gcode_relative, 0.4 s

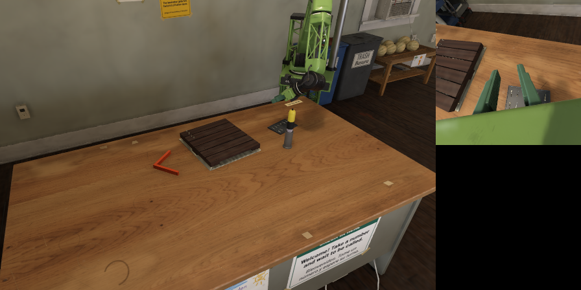R 762 -43 161, -14 -78 -61, -98 18 0, 34. Base. Camera 2253 238 876, -77 -31 -56, -37 93 -1

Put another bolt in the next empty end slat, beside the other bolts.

G91 G1 X8.9 Y20.3 Z-75.3 A-10.4 B1.8 C-8.2 S34.1
